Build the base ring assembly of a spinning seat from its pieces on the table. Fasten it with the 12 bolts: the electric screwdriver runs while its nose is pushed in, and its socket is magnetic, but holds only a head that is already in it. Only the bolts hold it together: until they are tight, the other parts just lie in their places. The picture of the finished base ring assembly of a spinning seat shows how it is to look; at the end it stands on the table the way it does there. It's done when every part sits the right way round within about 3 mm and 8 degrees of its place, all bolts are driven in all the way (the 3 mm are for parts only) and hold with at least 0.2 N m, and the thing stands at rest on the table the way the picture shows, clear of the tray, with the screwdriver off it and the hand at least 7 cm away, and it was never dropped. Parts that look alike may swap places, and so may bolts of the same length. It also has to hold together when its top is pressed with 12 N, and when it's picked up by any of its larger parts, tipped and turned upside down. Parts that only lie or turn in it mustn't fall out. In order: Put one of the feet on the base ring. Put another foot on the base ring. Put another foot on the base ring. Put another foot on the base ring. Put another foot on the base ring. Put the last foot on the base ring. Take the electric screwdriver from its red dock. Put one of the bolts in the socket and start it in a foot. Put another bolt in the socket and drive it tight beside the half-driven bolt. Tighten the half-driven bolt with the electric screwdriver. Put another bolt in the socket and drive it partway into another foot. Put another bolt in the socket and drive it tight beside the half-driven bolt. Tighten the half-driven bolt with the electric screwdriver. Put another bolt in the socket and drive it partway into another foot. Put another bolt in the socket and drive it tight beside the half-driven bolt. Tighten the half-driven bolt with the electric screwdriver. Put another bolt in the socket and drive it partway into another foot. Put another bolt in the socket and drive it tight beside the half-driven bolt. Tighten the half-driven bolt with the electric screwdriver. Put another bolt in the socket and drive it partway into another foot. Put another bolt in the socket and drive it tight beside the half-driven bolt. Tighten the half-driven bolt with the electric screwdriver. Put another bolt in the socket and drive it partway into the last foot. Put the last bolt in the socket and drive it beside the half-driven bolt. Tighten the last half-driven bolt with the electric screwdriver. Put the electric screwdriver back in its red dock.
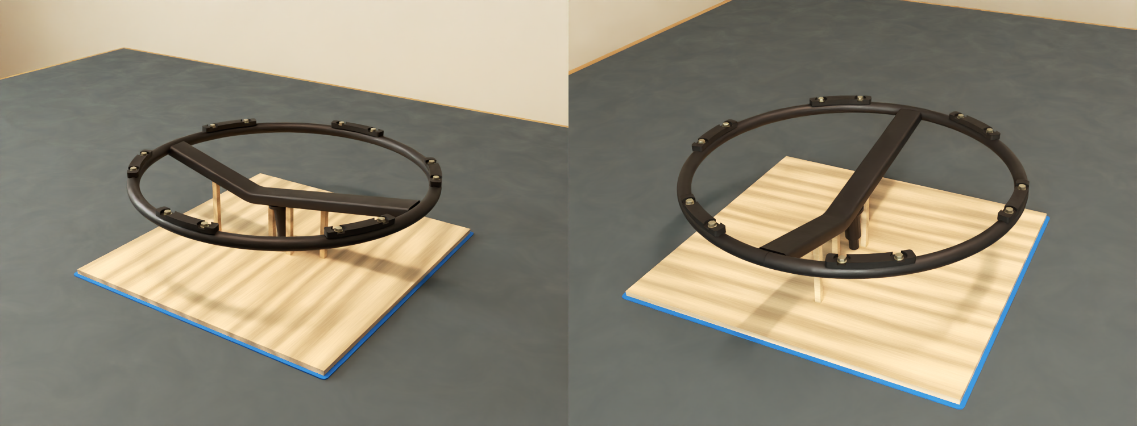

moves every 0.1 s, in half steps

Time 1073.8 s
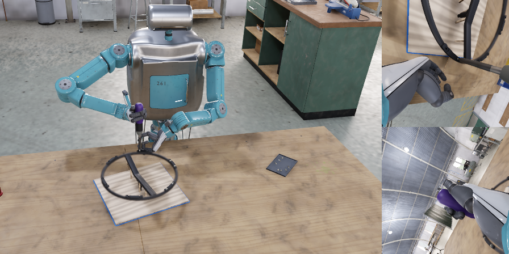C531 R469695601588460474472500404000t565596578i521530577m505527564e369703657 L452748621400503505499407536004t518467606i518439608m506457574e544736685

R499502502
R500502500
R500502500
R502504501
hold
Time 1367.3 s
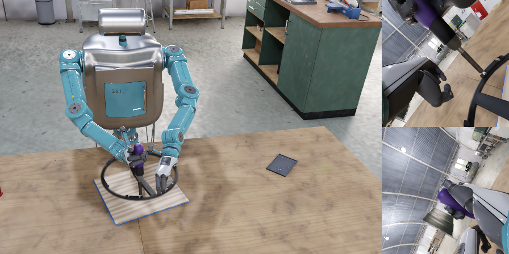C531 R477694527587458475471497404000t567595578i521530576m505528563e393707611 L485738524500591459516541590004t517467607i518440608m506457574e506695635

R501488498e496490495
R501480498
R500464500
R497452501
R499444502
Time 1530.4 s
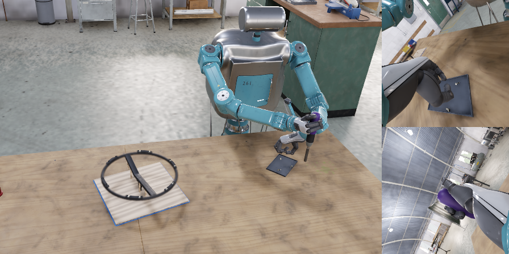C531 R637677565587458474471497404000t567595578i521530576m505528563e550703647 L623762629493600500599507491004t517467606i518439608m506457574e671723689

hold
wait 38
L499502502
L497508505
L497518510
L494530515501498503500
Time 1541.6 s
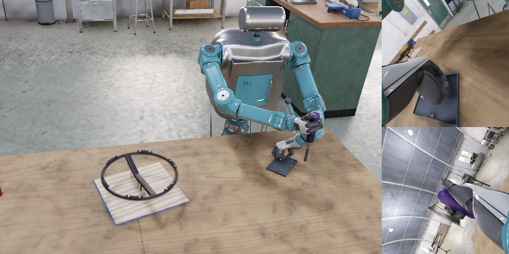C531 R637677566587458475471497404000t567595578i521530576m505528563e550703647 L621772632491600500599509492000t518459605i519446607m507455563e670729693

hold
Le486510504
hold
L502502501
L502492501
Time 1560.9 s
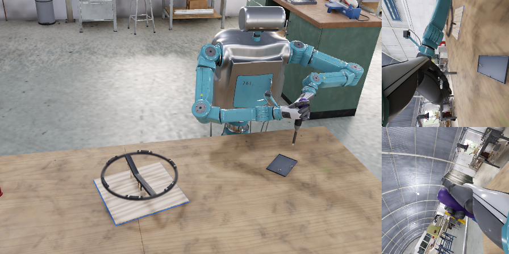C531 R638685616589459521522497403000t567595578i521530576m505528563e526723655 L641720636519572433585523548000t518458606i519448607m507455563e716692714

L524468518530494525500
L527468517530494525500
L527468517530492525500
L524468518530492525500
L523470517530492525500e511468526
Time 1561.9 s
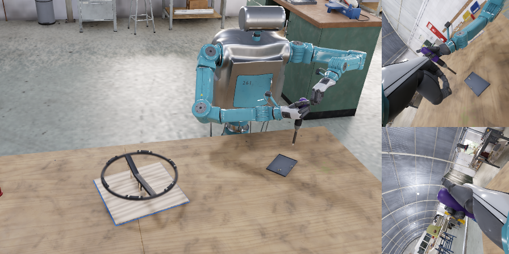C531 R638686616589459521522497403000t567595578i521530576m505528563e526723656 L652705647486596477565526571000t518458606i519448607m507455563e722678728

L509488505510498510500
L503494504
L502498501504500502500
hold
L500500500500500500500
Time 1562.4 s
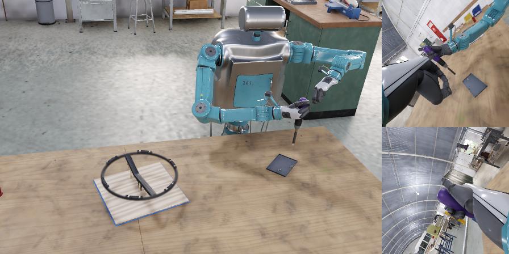C531 R638685616589459521522497402000t567595578i521530576m505528563e526723656 L653704647483597481564526572000t518458606i519448607m507455563e722678728

hold
hold
hold
hold
B500496500
B499489500
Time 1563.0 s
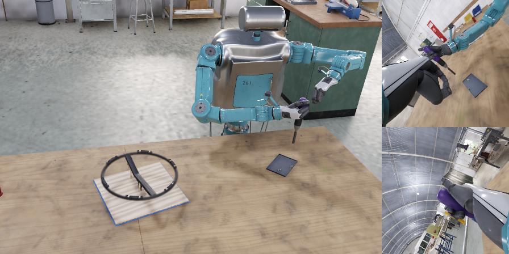C531 R637686616589460521522497403000t567595578i521530576m505528563e526723655 L652704647483597480564526572000t518458606i519448607m507455563e721678728

B497481500
B496474500
B496467500
B496460500
B495454501
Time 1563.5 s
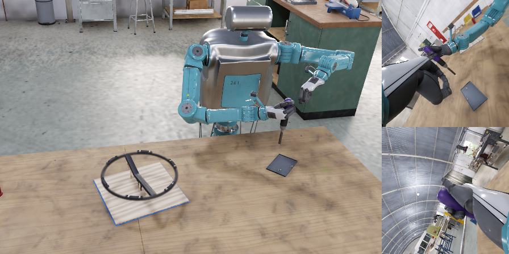C531 R619686614589459521522497402000t567595578i521530576m505528563e510723653 L634704645483597480564526572000t518458606i519448607m507455563e706678726

B494449501
B493445500
B493440500
B492437500
B492434501
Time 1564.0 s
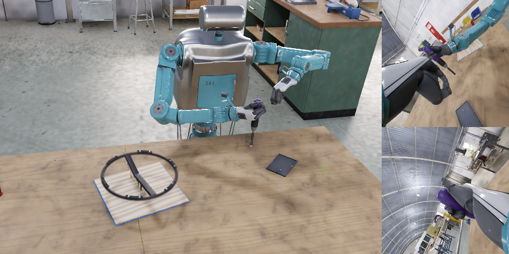C531 R586686610589459521522497403000t567595578i521530576m505528563e478723649 L601704641483597480564526572000t518458606i519448607m507455563e674678723

B492432501
B492431501
B492432500
B492433500
B492434500
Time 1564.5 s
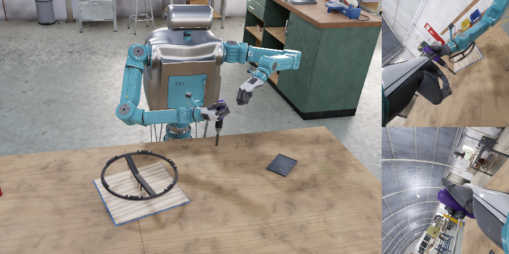C531 R548685605589459522522497403000t567595578i521530576m505528563e440723644 L563704636483597480564526572000t518458606i519448607m507455563e635678718

B492436501
B493440501
B493444500
B494449500
B494454500
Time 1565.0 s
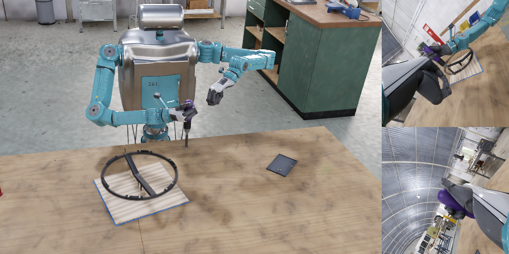C531 R517685601589459522523497403000t567595578i521530576m505528563e407723640 L531704632483597480564526573000t518458606i519448607m507455563e603678714

B495460500
B496466500
B497473501
B498481501
B499489500
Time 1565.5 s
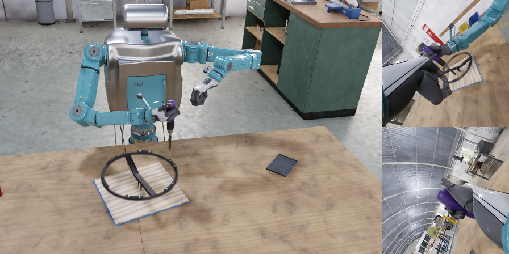C531 R501685599589459522523497403000t567595578i521530576m505528563e390723637 L516704630483597480564526573000t518458606i519448607m507455563e585678712

B499495499
hold
hold
hold
hold
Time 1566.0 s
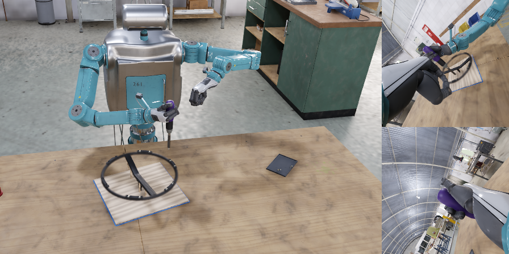C531 R501685599589459522523497403000t567595578i521530576m505528563e389723637 L516704630483597480564526573000t518458606i519448607m507455563e584678711

hold
hold
hold
hold
hold
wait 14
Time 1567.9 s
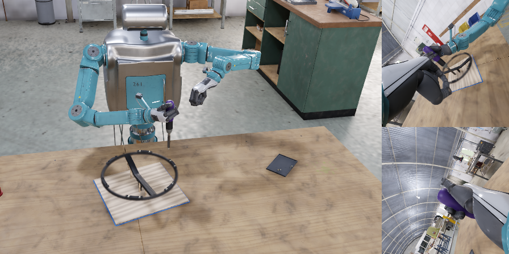C531 R501685599589459522523497403000t567595578i521530576m505528563e389723637 L515704630483597480564526573000t518458606i519448607m507455563e584678711

hold
hold
hold
hold
hold
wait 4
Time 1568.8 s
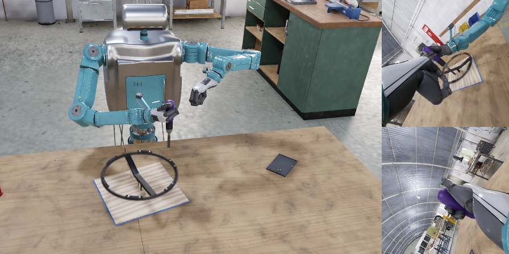C531 R501685599589459522523497403000t567595578i521530576m505528563e389723637 L515704630483597480564526573000t518458606i519448607m507455563e584678711

hold
hold
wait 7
R500498500 L499500497t501493496i501505497m500500501
R500492500 L497504489502496501500t502486491i503512492m500501502
R496484500498500499500 L493510476503492504500t502484489i503514490m500500502
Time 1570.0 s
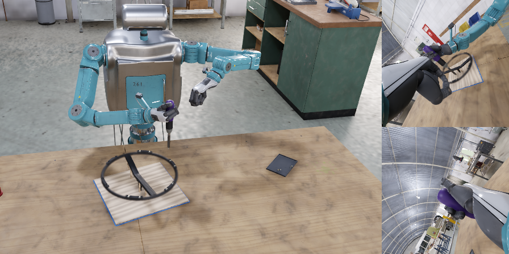C531 R501685599589459522523497403000t567595578i521530576m505528563e388722637 L515704629483597481563526573000t518458606i519448607m507455564e584678710

R485470503497500496500 L488520455504486505500t502490493i502508494m500501503
R470460504496500491500 L483528434503478506500t500501499i500498499m500500504
R447454501491502486500 L475536416505474507500t500508501i499492500m500501508
R427458497490506485500 L468540408504472509500t500509501i499491501
R407468486491512488500 L462542411502470508500t500507501m499500505
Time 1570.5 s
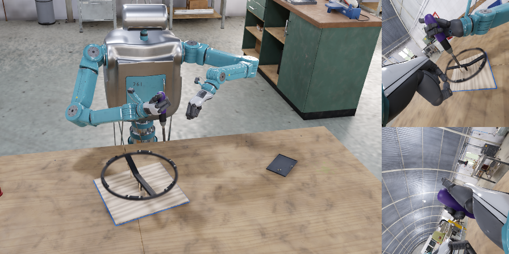C531 R490675599585452522520490403000t567595578i521530576m505528563e384725640 L510712611480596482546526585000t518464606i519442607m507457572e578682694

R398484479493518492500 L459542416501472507500
R398502470496522498500 L452544420496474507500
R401514465501526503500 L447544421493476508500m500500501e447530435
R401526460504530505500 L439542424492480507500
R403536461507532508500 L431538426490484506500
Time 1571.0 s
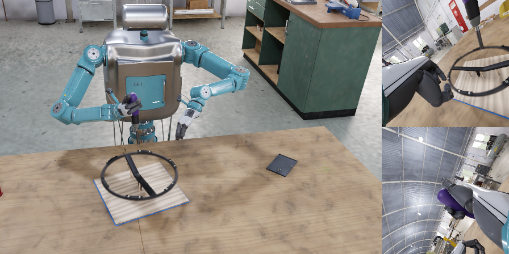C531 R463676590587451504498488401000t567595578i521530576m505528563e364726646 L497723589478594475524530592004t518467606i518439608m506456574e564689676

R405540462509532509500 L424536434487486507500
R410542465509530509500 L420532441485490506500
R424542472509526509500 L417528448484494505500
R442538480508522507500 L411524454483498507500
R464534487504516505500 L405520465482502508500e420538475
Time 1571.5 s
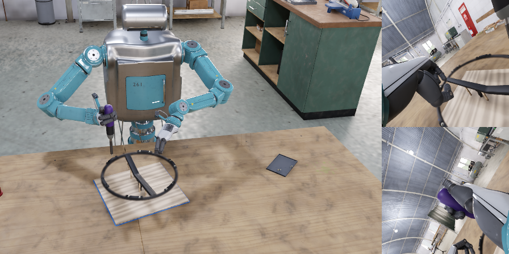C531 R441688580588459478473495404000t567595578i521530576m505528563e349721654 L475732573475590463516541590004t518467607i518439608m506456574e544701664

R481530492503508504500 L401516474481506506500
R492522498 L398510483481510506500
R497514501 L400508491483512507500
R502506501 L409506496484514505500
L423502499487512502500
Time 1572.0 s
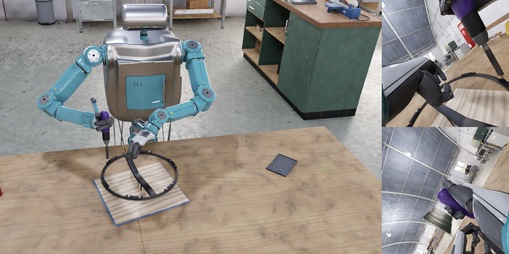C531 R439693579588460474470495405000t567595578i521530576m505528563e348722657 L449734568467582453521555581004t518467607i518439608m506456574e524709660

L445502500492510502500e463504496
L467502503495506502500
L486500501
hold
hold
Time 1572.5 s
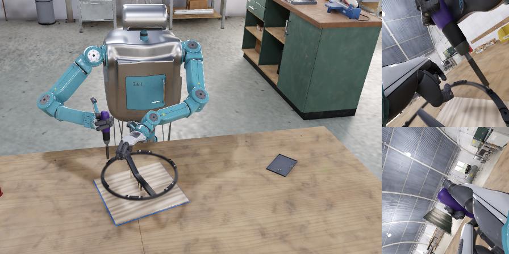C531 R439693579588460474470495405000t567595578i521530576m505528563e348722656 L441735568464579451525559577004t518467607i518439608m506456574e518710659

hold
hold
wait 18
R500502500
R500504500
R502508501
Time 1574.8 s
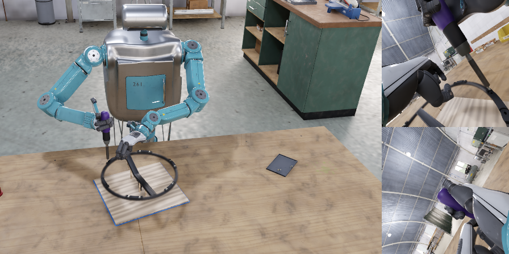C531 R439693579588460474470495405000t567595578i521530576m505528563e349723657 L441734568464579451525559577004t518467607i518439608m506456574e518710659

R502508501
R500506500
R500504500
R500504500
hold
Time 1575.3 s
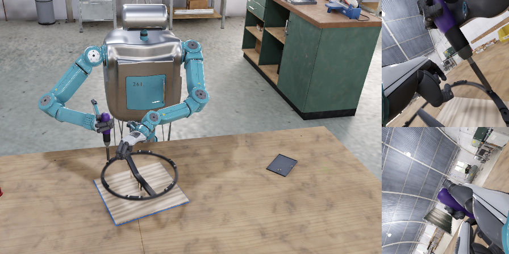C531 R439695579588460474470495405000t567595578i521530576m505528563e349724657 L441734568464579451525559577004t518467607i518439608m506456574e518710659

R500502500
R500502500
R500502500
R500502500
R500502500
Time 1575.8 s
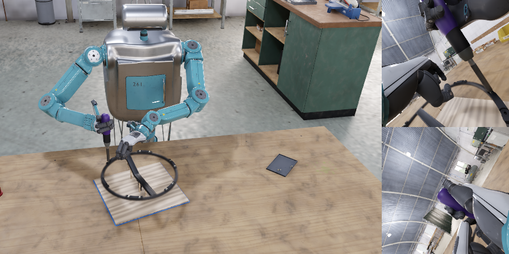C531 R439696579588460474470495405000t567595578i521530576m505528563e349724657 L441734568464579451525559577004t518467607i518439608m506456574e518710659

R500502500
R500502500
hold
R501502498
R501504498
R500498500
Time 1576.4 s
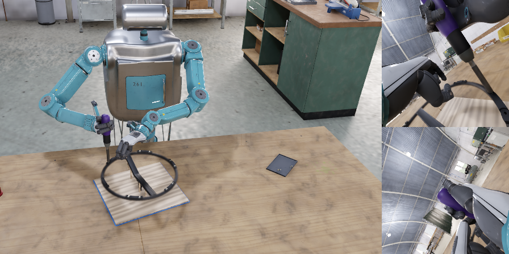C531 R439697579588460474470495405000t567595578i521530576m505528563e350724658 L441734568464579451525559577004t518467607i518439608m506456574e518710660

hold
hold
hold
hold
hold
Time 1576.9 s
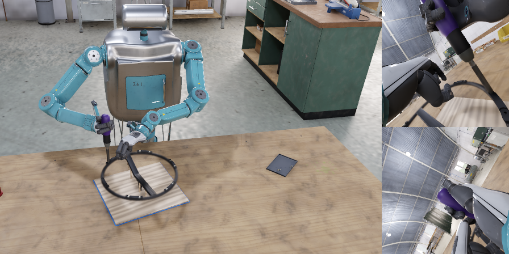C531 R439697579588460474470496405000t567595578i521530576m505528563e349724658 L441734568464579451525559577004t518467607i518439608m506456574e518710659

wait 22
R500498500
hold
hold
hold
R500500500
R500502500
